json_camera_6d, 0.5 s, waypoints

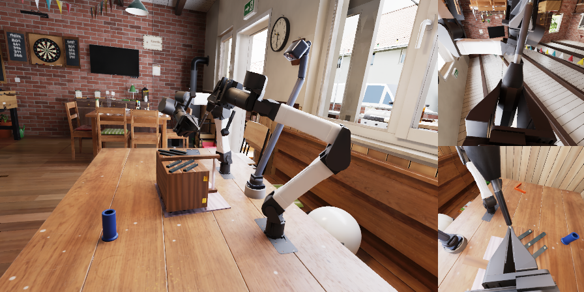R -88 -72 926, 44 66 -61, -74 -11 -66, 1. L -25 -175 881, -58 -40 71, -72 -16 -68, 34. Camera 483, 7 -97 -24
{"right": {"position": [-0.088, -0.072, 0.926], "rotation": [0.505, -0.742, -0.441, -0.743, -0.113, -0.659], "gripper": 0.001}, "left": {"position": [-0.025, -0.175, 0.881], "rotation": [-0.382, 0.903, 0.196, -0.719, -0.157, -0.676], "gripper": 0.034}}

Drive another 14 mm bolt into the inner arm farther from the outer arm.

{"right": {"position": [-0.086, -0.073, 0.925], "rotation": [0.504, -0.747, -0.434, -0.740, -0.114, -0.663], "gripper": 0.000}, "left": {"position": [-0.026, -0.173, 0.882], "rotation": [-0.375, 0.906, 0.197, -0.722, -0.152, -0.674], "gripper": 0.023}}
